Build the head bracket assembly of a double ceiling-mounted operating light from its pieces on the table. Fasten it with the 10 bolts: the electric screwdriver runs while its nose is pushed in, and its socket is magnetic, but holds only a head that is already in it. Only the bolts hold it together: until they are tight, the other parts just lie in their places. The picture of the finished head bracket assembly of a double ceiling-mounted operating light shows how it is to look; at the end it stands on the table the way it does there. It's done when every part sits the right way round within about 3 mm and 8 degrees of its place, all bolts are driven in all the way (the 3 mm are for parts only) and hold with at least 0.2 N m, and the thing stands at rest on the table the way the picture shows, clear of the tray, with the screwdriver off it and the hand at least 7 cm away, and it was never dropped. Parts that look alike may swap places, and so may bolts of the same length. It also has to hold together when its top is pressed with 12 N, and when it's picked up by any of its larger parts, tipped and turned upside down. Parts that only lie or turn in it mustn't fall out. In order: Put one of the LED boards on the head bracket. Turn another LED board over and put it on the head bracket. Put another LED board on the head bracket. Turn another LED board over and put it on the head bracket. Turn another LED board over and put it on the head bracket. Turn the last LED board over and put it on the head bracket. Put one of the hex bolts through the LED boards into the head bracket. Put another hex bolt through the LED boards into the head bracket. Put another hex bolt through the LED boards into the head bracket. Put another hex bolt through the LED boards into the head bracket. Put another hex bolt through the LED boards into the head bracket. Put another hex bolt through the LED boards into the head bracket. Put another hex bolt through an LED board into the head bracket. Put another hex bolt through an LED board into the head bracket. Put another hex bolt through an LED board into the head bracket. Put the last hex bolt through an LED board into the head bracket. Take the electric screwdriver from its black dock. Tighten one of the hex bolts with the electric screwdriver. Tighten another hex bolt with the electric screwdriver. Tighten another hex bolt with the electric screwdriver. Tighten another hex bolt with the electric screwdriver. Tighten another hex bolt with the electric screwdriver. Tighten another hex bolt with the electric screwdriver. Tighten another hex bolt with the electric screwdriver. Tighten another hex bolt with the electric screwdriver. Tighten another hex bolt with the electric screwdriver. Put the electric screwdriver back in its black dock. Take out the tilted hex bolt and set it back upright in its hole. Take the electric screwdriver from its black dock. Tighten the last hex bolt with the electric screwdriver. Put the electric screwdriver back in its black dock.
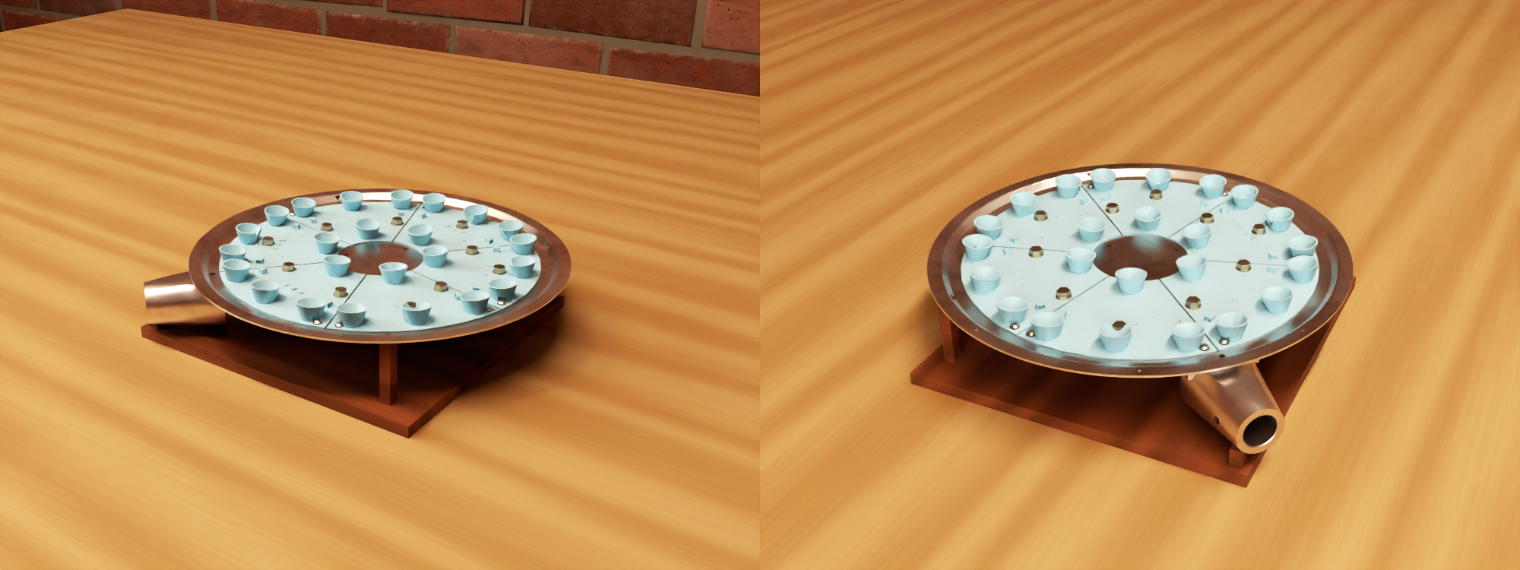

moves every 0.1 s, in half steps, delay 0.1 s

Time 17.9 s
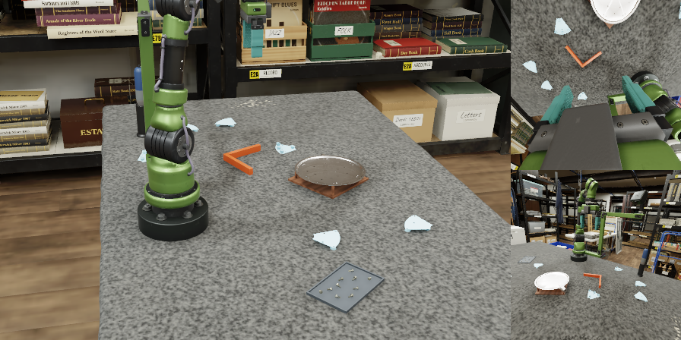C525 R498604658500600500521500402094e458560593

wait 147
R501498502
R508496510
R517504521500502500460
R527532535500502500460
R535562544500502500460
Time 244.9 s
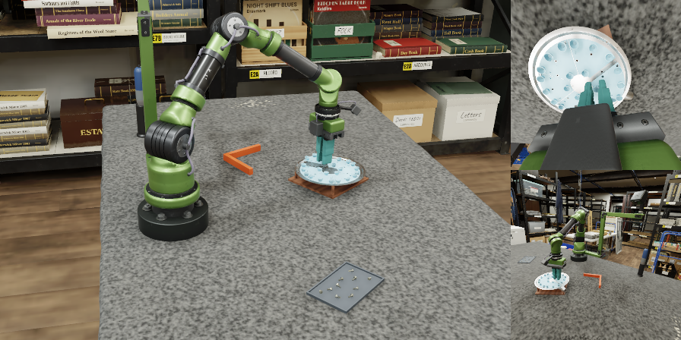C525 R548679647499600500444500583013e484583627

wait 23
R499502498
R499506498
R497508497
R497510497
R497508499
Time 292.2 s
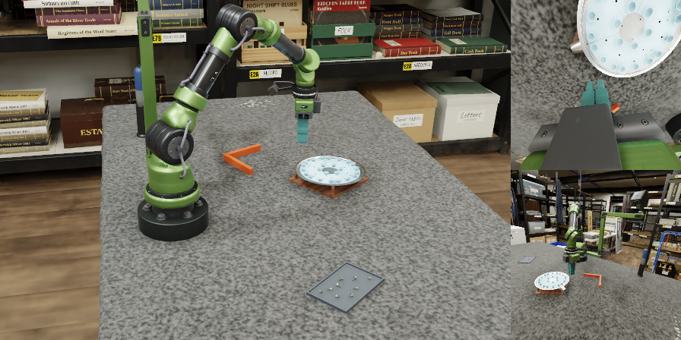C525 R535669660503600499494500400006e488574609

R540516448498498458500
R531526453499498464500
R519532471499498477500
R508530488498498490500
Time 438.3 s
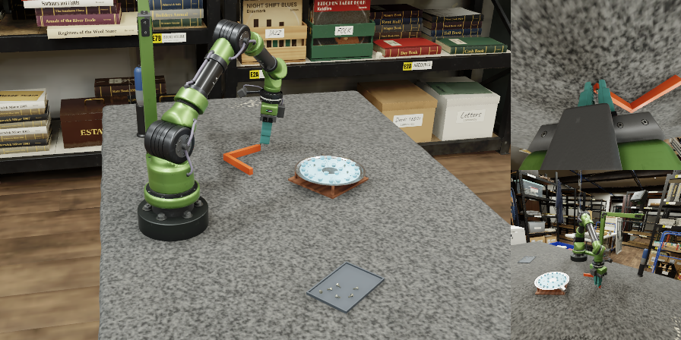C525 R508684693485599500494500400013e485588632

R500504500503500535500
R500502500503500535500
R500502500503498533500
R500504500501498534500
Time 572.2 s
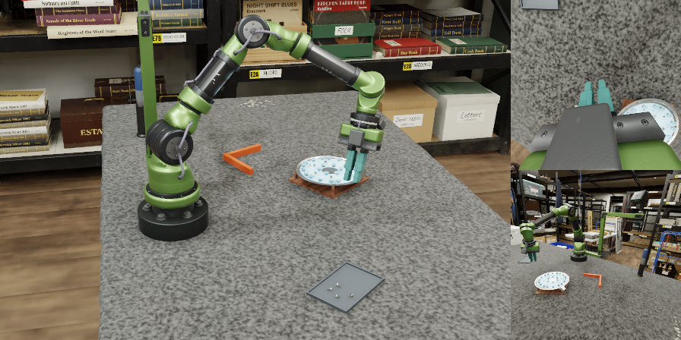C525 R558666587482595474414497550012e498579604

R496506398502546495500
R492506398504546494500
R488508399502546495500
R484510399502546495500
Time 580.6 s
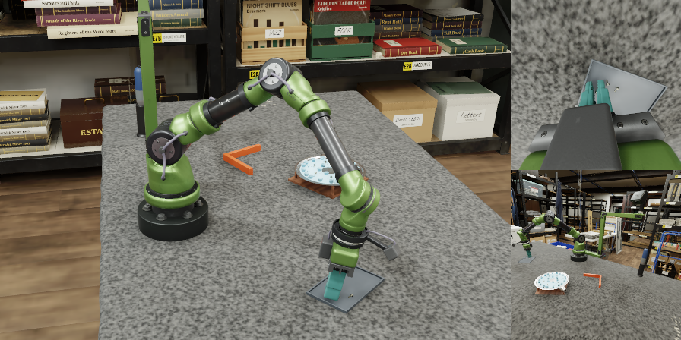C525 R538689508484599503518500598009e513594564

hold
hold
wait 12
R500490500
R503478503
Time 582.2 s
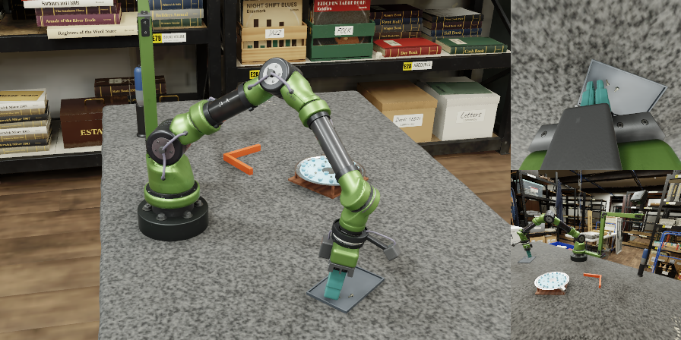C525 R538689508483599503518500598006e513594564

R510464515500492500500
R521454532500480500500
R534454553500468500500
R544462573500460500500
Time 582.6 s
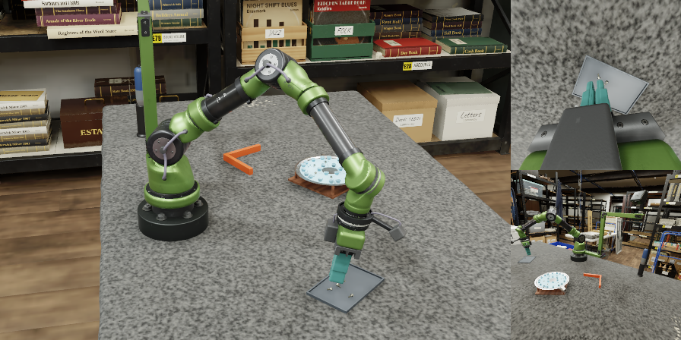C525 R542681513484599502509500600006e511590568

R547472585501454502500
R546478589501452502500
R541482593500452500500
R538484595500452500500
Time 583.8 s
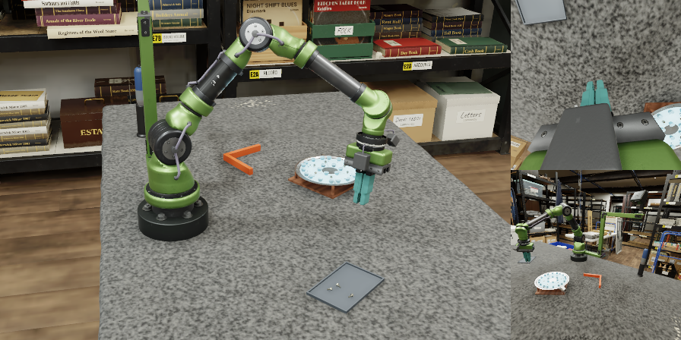C525 R562671575490599486416500555006e500579596

R502496603500454500500
R498498604500454500500
R493498606502452499500
R487496604502454499500
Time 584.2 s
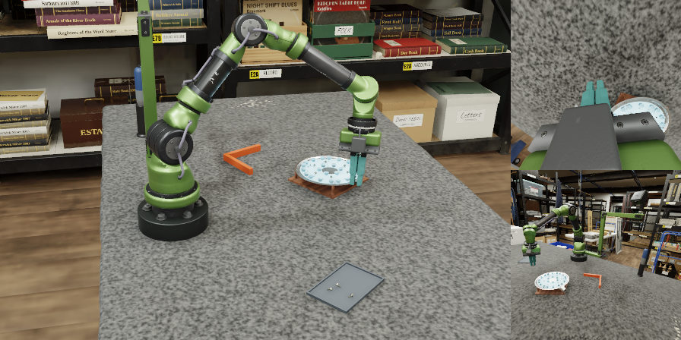C525 R562670598496599483403500522006e496578604

R482496602500454500500
R479498603500454500500
R474498603500454500500
R471500600500454500500
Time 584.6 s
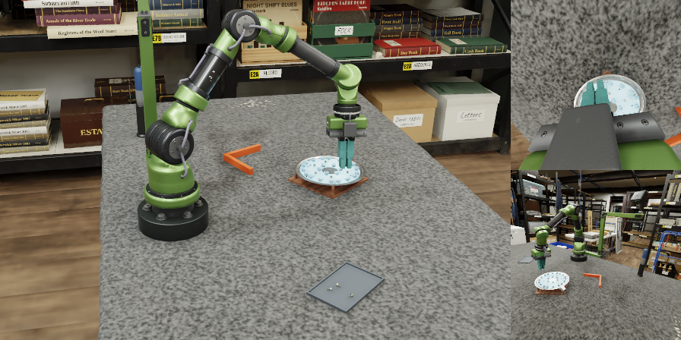C525 R558670621502599483401500487006e491577610

R467500597501454502500
R461500597501454502500
R455500598502456499500
R450500597502456499500
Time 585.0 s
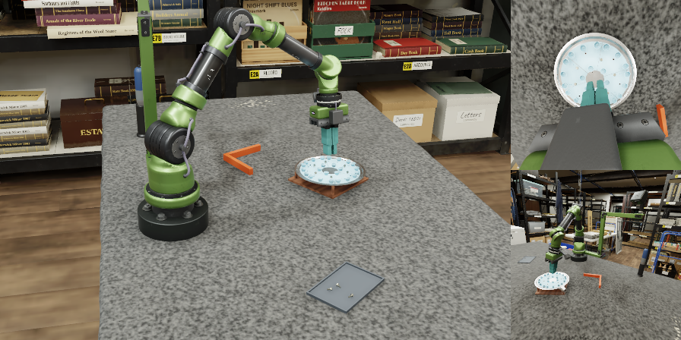C525 R550669642507599485411500454006e487577615

R446502592500454500500
R445506589500454500500
R443508585500454500500
R442508581500454500500
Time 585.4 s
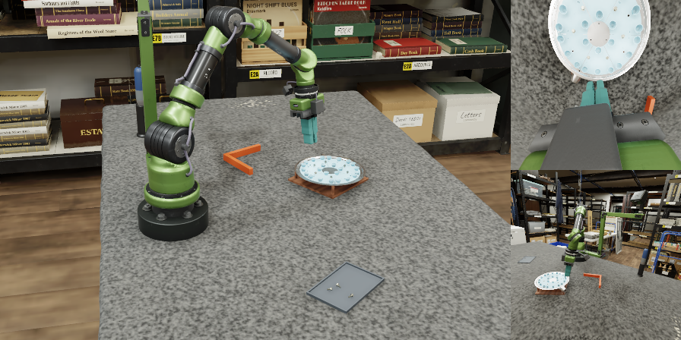C525 R538670662512599489432500426006e482577620

R436510577501454502500
R431514575501454502500
R426518573502456499500
R422524570502456499500
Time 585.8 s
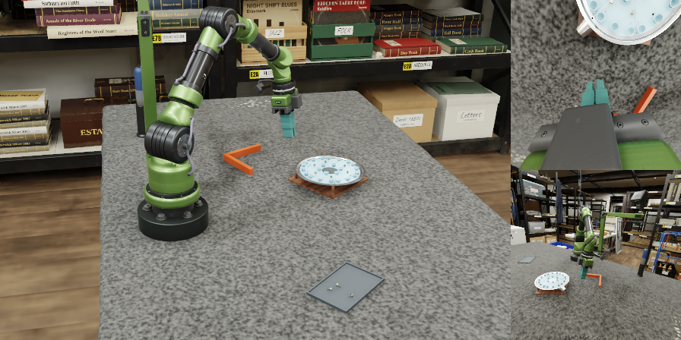C525 R524673679515599493462500408006e478579625

R426530562500458500500
R435536554500464500500
R455536537500476500500
R476534520500486500500
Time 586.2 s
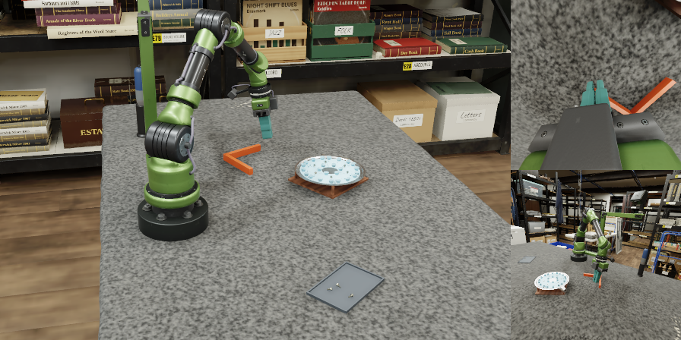C525 R509680692517599498490500401006e474581631

R490522508
hold
hold
hold
hold
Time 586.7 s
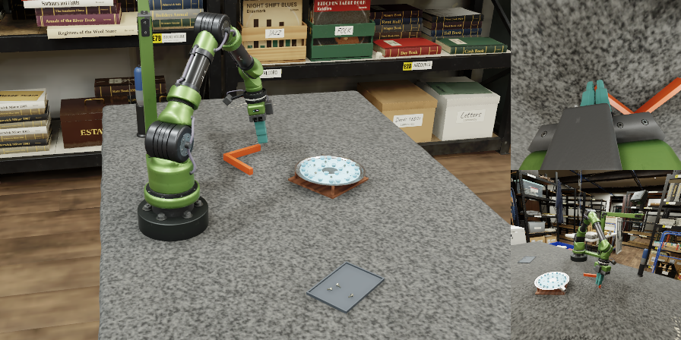C525 R507684693517599499494500400006e473584634

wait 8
R502504499499498498500
R502508499500494496500
R502510499500494496500
R503506501499496496500
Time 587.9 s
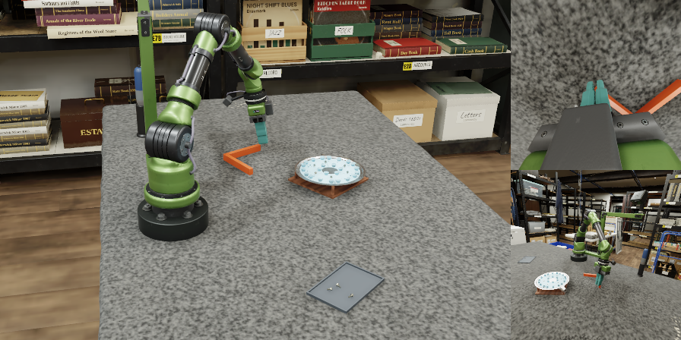C525 R507684693518598499496500400006e473584634

R502504499
R500502500499498498500
hold
R500504500500500500500
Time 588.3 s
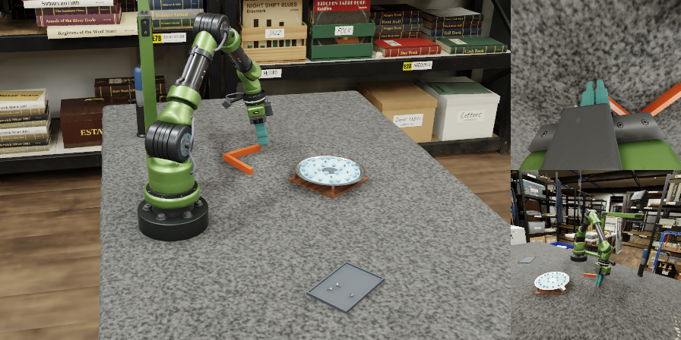C525 R508685694520598499498499400006e473584635

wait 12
R499504498500500500504
hold
hold
hold
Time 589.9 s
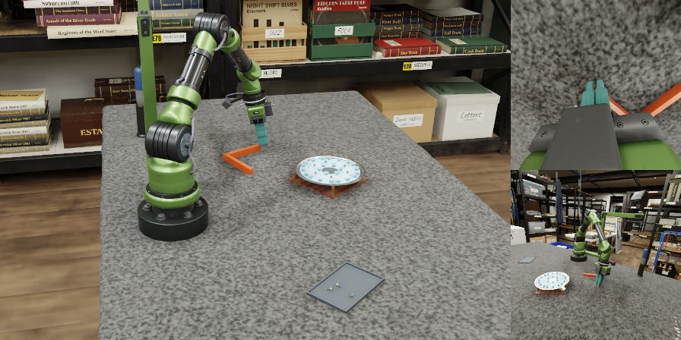C525 R508685694520598499498500400008e473584634

hold
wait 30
R502494499501500502500
R503488501500500506503
R503490501500500517500
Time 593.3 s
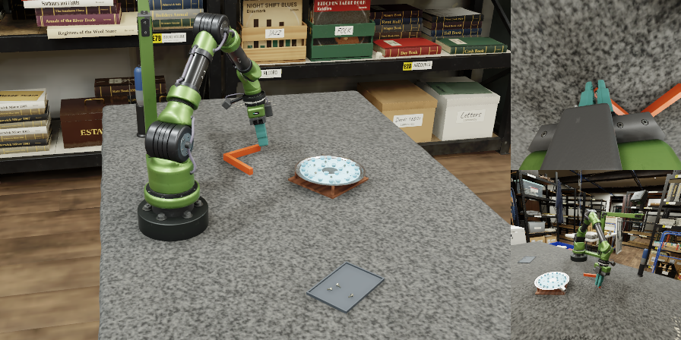C525 R508685693520598499498500400010e473584634

R502496499500500528500
R502500499500500532500
R500502500501500534500
R502502499501500536500
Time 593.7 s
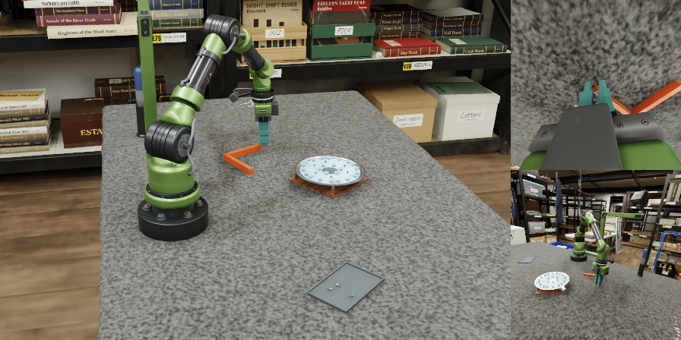C525 R508684693502600499498499400013e481586633

R502502499501500536500
R500504500501500536500
R500504500501500536500
R502504499501500536500
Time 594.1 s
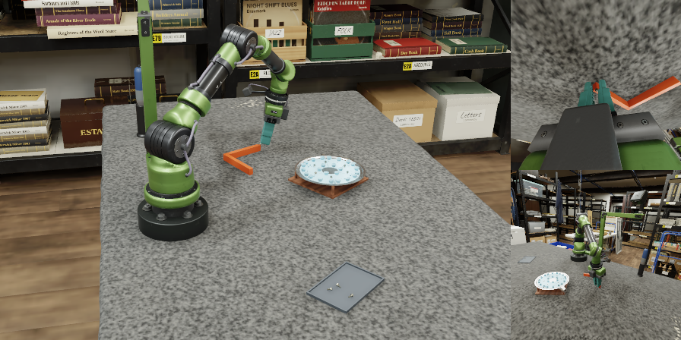C525 R508684693475597500498500400013e491593632

R502504499501500536500
R500504500501500536500
R500504500501500536500
R498504501501500536500
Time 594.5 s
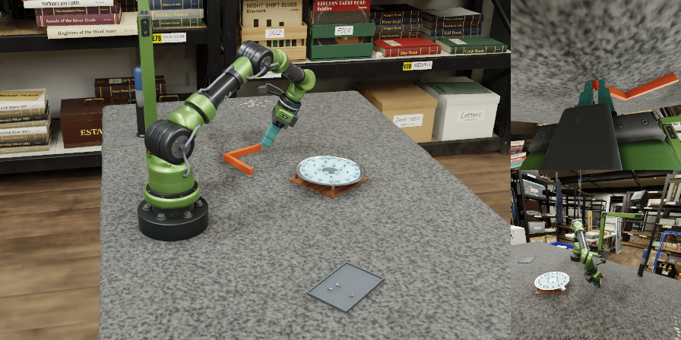C525 R508685693450587501498500400013e500603632

R500504500501500536500
R500504500501500534500
R500506500499500530500
R496508500500500522500
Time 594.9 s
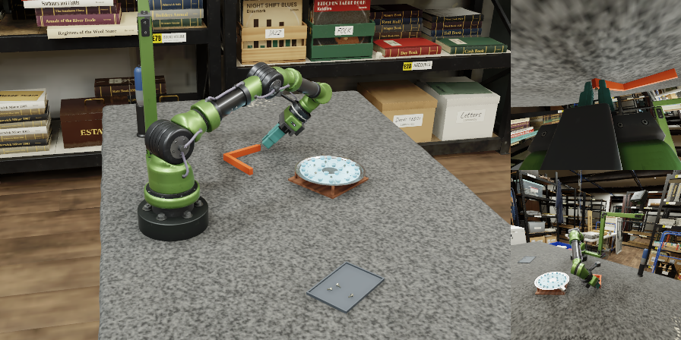C525 R508686693429570502498501400013e507618633

R494508500501500513500
R494508500500500506500
R491510499
R494506500
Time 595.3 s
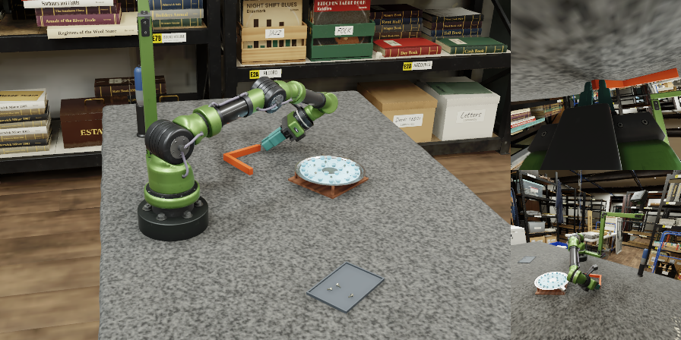C525 R507687693421562502498500400013e508626634

hold
hold
hold
Re494496507
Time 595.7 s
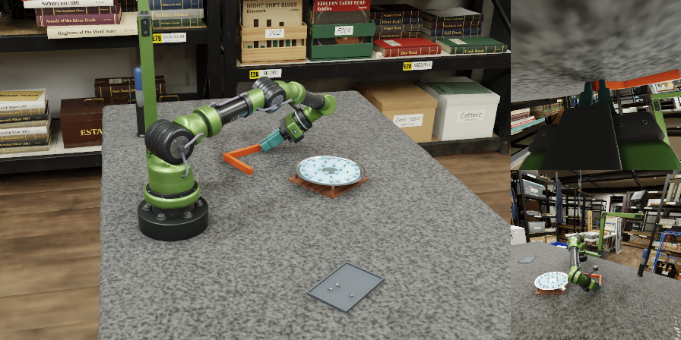C525 R507688693421561502498500400013e508626634

hold
hold
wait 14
R498498501
hold
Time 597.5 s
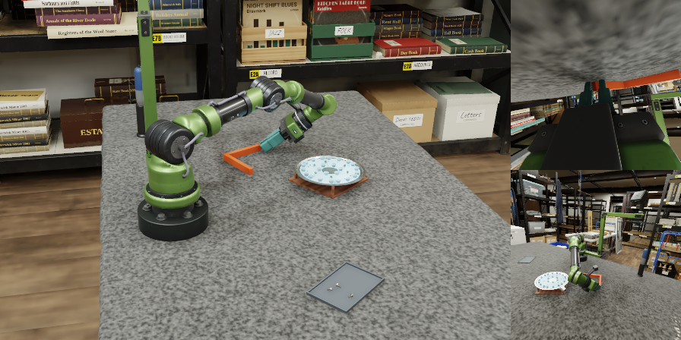C525 R507688693421562502498500400013e507626635

hold
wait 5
R500500500500500500496
hold
hold
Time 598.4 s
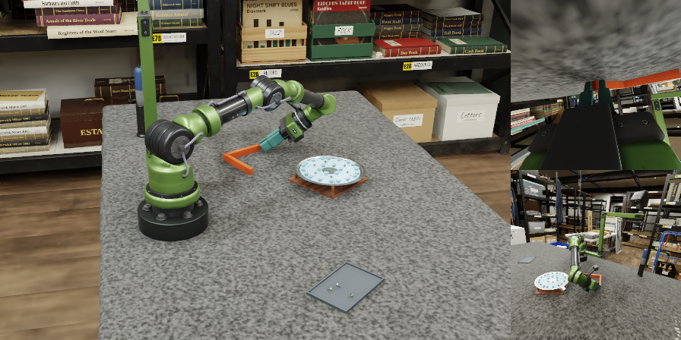C525 R506688693421562502498500400013e507625635

R500500500500500500497
hold
hold
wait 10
R500492500
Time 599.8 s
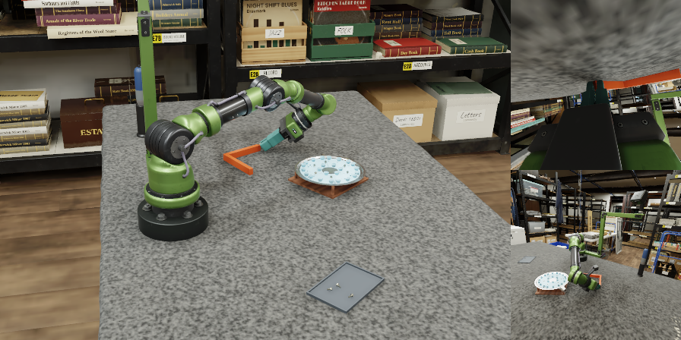C525 R506688693421562502498500400006e507625635

R499480498
R507466491500500494500
R517452478500500483500
R529450460500498472500
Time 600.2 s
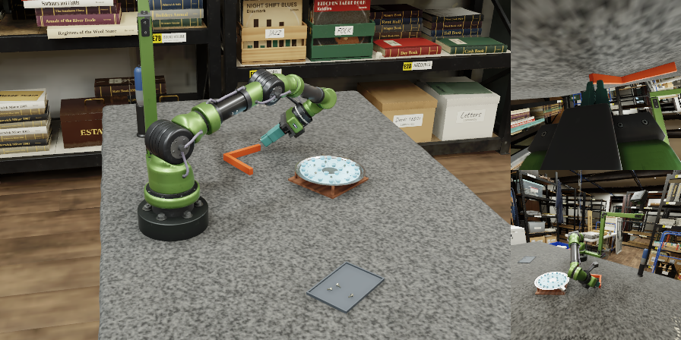C525 R507683692423564502498500400006e507621634

R538454444500496461500
R543464436499496455500
R544474433499498455500
R544482433499498455500
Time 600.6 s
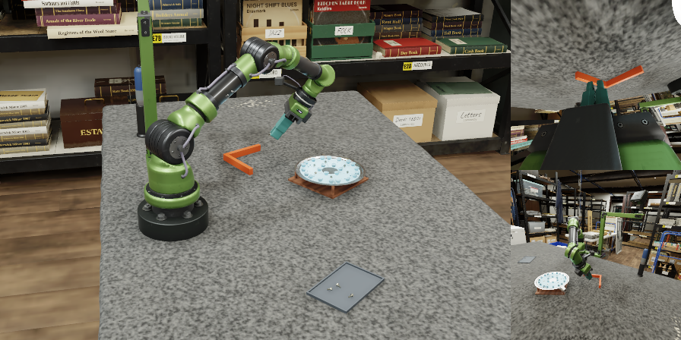C525 R516673680445584501500501400006e502598625

R543482436499496455500
R541484434499496455500
R540488433499498453500
R540490433499498453500
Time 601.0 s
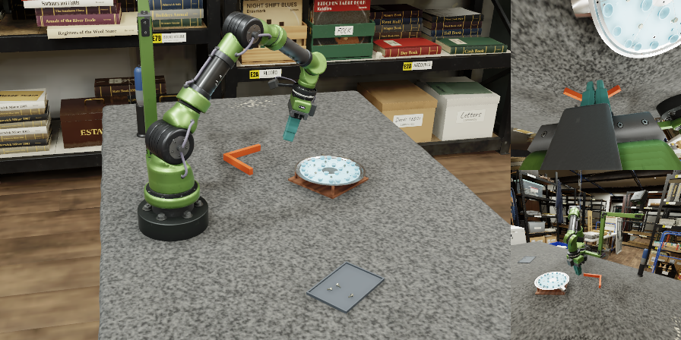C525 R525670665477597500502501400006e492581616

R540492433501496454500
R538498433501496454500
R536502434501498454500
R533512437500498457500
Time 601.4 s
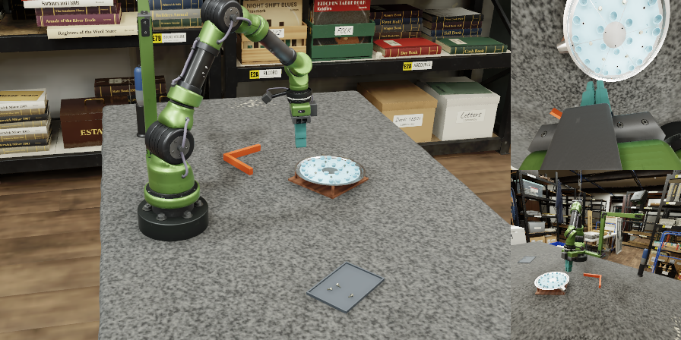C525 R533669650511599501504500400006e481570607

R531526443501498459500
R522534459501496470500
R511534478500498485500
R503526492500500494500
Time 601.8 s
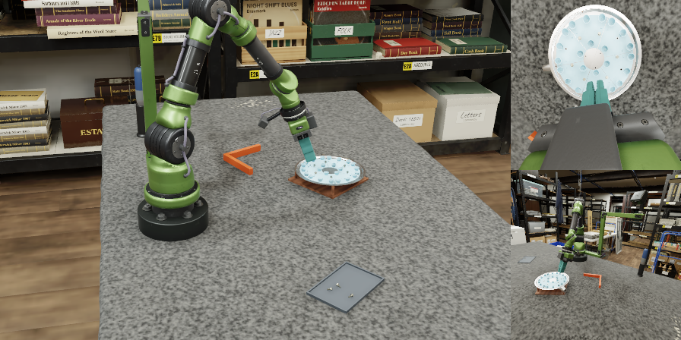C525 R539675640536593502506500400006e474566604

hold
hold
hold
hold
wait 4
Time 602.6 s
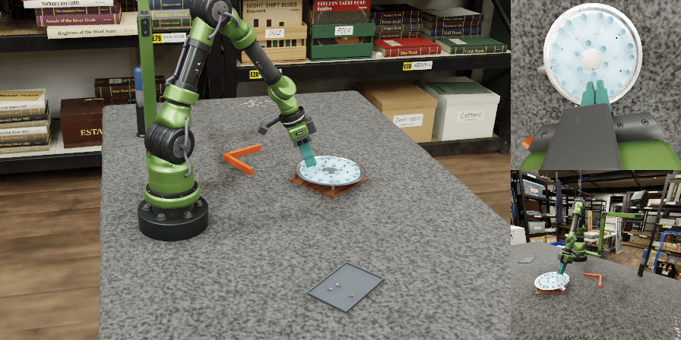C525 R539677639538593502506499400006e474567606

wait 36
R502502499500498500500
R503506501496494500500
R501510502494492500500
R501508502496494500500
hold
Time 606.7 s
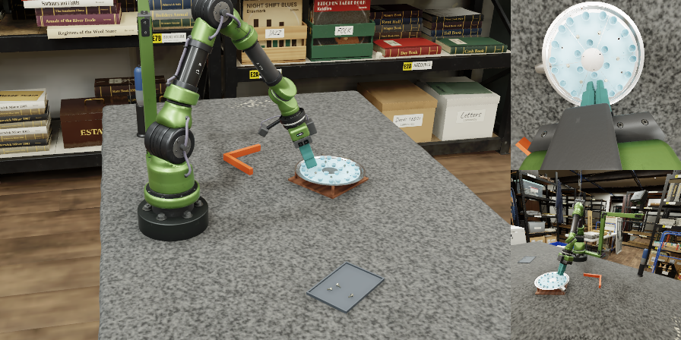C525 R539679639538593501510497401006e475568607

hold
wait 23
R498500501499498498500
R498500501500498496500
hold
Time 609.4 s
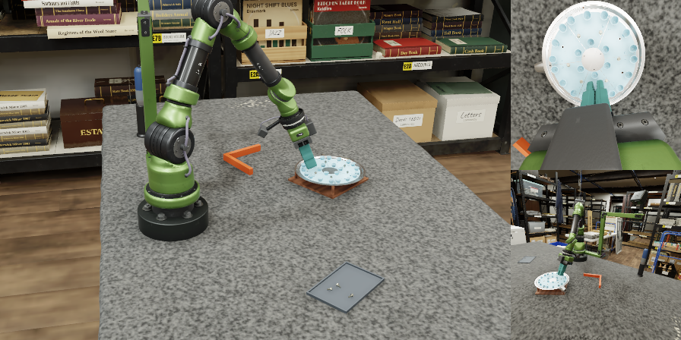C525 R539679640539592501511496401006e475568608

R500500500499500498500
hold
hold
hold
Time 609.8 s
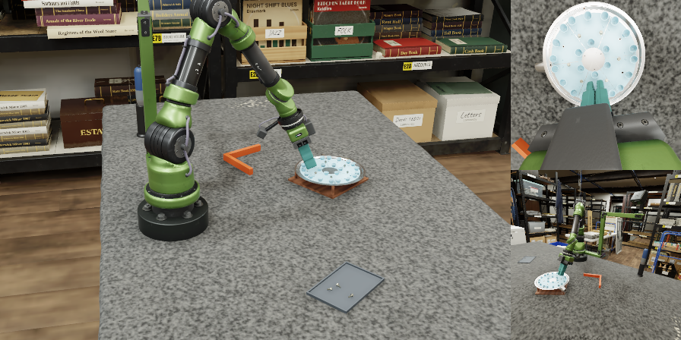C525 R539679640540592501511496401006e474568609

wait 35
R500502500
R500504500
R500506500
R500506500
R500504500
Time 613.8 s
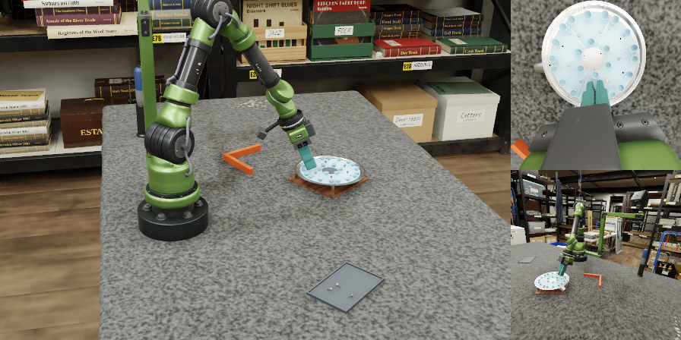C525 R539680640540592501511496401006e475568609

R500502500
R500502500
R500502500
R500502500
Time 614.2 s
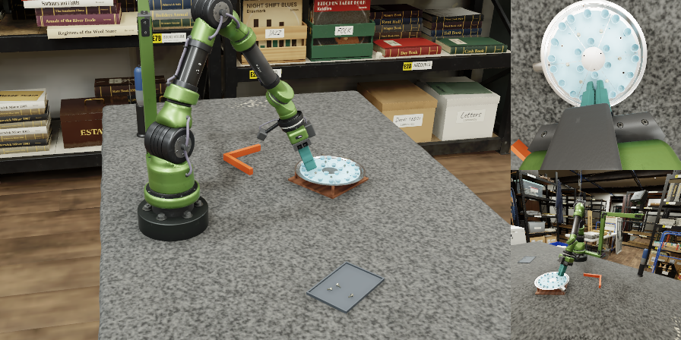C525 R539680640540592501511496401006e475569610

hold
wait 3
Re494500507
hold
hold
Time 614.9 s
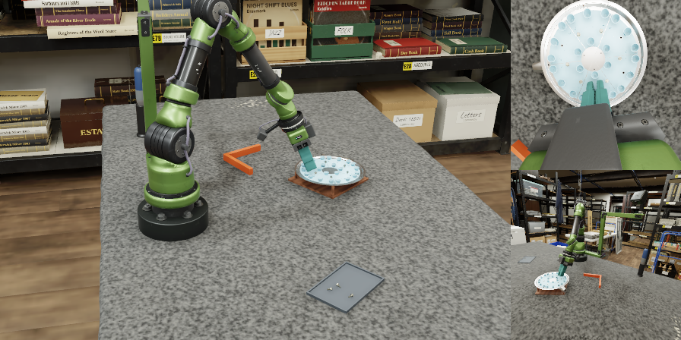C525 R539680640540592501511496401006e475569610

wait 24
R500498500500500500506
hold
hold
hold
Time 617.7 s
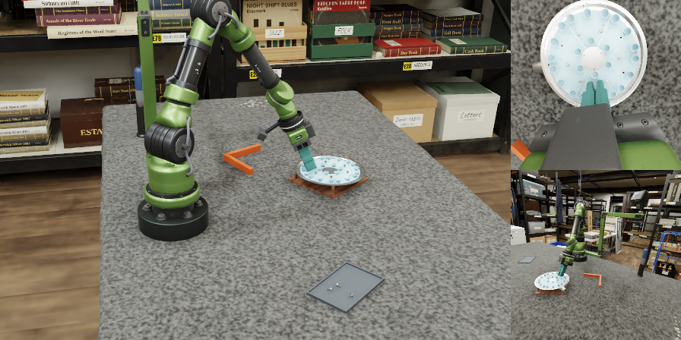C525 R539680640540592501511496401010e474569611

hold
hold
hold
hold
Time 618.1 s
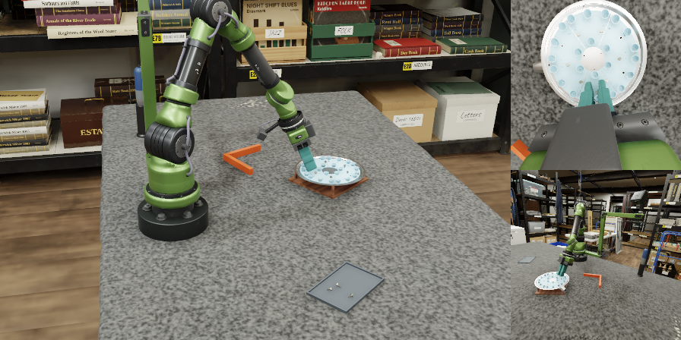C525 R539680640540592501511496401012e474569611

hold
hold
hold
hold
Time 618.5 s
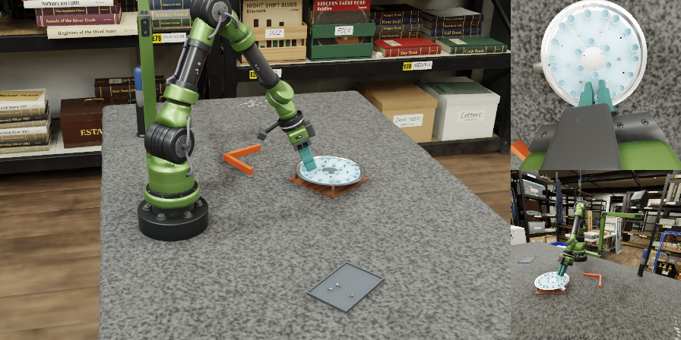C525 R539680640540592501511496401012e474569611

hold
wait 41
R500492500
R500480500
R506466493
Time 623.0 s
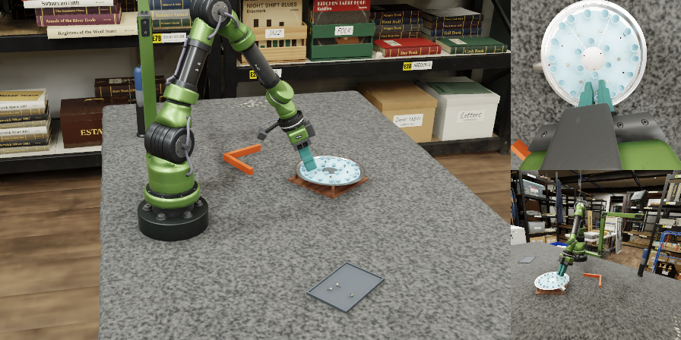C525 R539680640540592501511496401012e474568610

R513452484
R524450458500502500500
R535456432
R539468414500504500500
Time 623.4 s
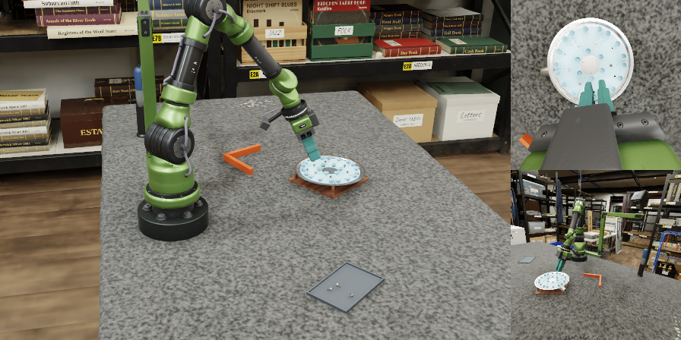C525 R542670635540592501511496401012e471565603

R537480408
R538488405501504502500
R537492404501504502500
R532496401500504500500
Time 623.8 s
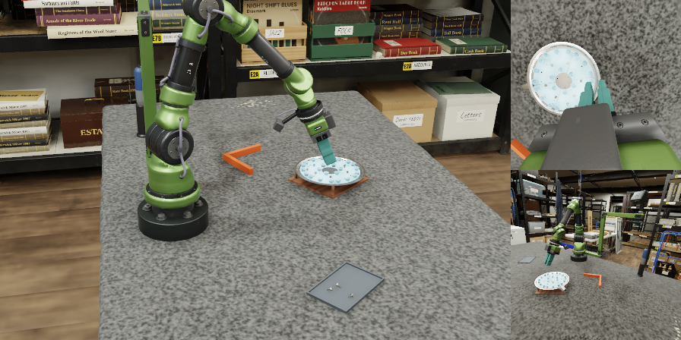C525 R550665616539592500508497400012e472563594

R526500402
R521502401500502500500
R516502399500504500500
R511502397500504500500
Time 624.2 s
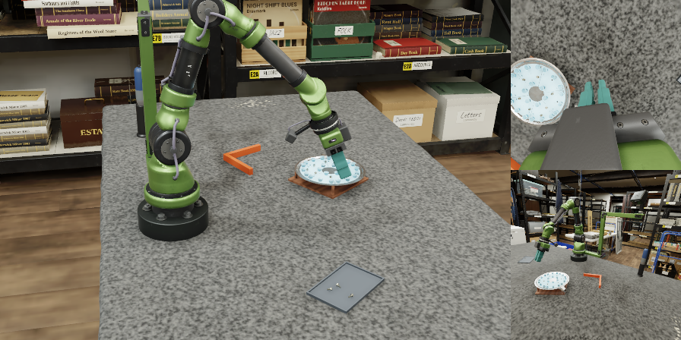C525 R556665594539592500506497400012e474563587

R507502398500504500500
R503504398
R495506396501502502500
R489510397501504502500
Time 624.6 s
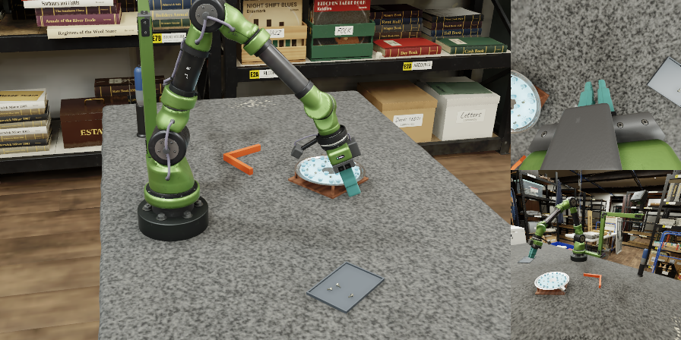C525 R558666572539592499503498400012e475563580

R488510399
R484512399500502500500
R477514399500504500500
R474516401
